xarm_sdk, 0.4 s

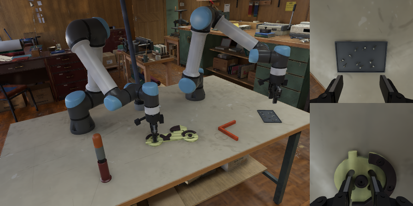R 416 -88 795, 0 0 -100, -94 33 0, 30. L 544 627 886, 0 0 -100, -84 55 0, 60. Camera 1285 -443 1445, -83 35 -44, 42 90 -7
right.set_servo_cartesian([415.6, -88.2, 795.0, -179.9, 0.1, -109.3])
right.set_gripper_position(300)
left.set_servo_cartesian([543.9, 626.6, 886.0, 179.9, -0.2, -123.3])
left.set_gripper_position(599)

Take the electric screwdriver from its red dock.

right.set_servo_cartesian([415.6, -88.3, 798.0, -179.9, 0.1, -109.3])
left.set_servo_cartesian([545.1, 625.4, 884.5, 179.7, 0.1, -122.5])
left.set_gripper_position(201)
